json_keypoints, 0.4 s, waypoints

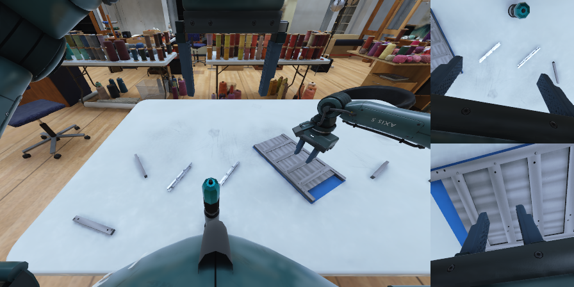R 488 -334 78, 1 0 -100, 89 46 1, 40. L 352 -19 387, 0 0 -100, 0 100 0, 110. Base. Head 0 42. Camera 113 0 477, 74 0 -67, 0 -100 0
{"right": {"points": [487.2, -333.8, 198.4, 461.2, -347.8, 78.3, 514.7, -319.8, 78.6]}, "left": {"points": [352.1, -19.2, 507.1, 352.2, 45.5, 386.9, 352.3, -84.5, 387.2]}, "base": [0.0, 0.0, 0.000], "head": [0.001, 0.732]}

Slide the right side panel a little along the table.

{"right": {"points": [488.6, -336.6, 143.6, 466.0, -348.6, 23.5, 512.6, -324.7, 23.7]}}
